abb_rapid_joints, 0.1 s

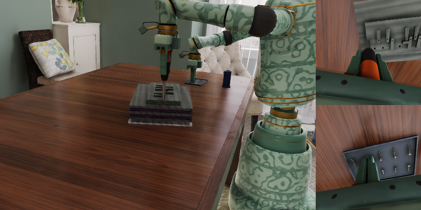R joints 77 24 -83 94 101 -107 106, 493 -80 15, 0 0 -100, -4 -100 0, 2. L joints 109 85 -91 89 130 -118 44, 435 562 192, 0 0 -100, 0 -100 0, 30. Torso joints 245. Base. Camera 107 1500 391, 33 -89 -31, -93 -36 4
T_ROB_R: MoveAbsJ [77.3,23.6,-83.0,94.0,101.4,-107.2,105.9], vmax, fine, tool0;
T_ROB_R: g_MoveTo 1.6;
T_ROB_L: MoveAbsJ [108.9,85.4,-90.9,88.9,130.2,-118.4,43.5], vmax, fine, tool0;
T_ROB_L: g_MoveTo 30.1;
Set_torso [245.1];
Set_base [0.0,0.0,0.0];

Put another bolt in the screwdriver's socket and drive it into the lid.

T_ROB_R: MoveAbsJ [78.8,23.6,-83.1,95.0,103.2,-108.2,107.4], vmax, fine, tool0;
T_ROB_R: g_MoveTo 0.0;
T_ROB_L: MoveAbsJ [108.5,85.5,-91.1,88.9,129.7,-117.5,43.0], vmax, fine, tool0;
T_ROB_L: g_MoveTo 0.0;
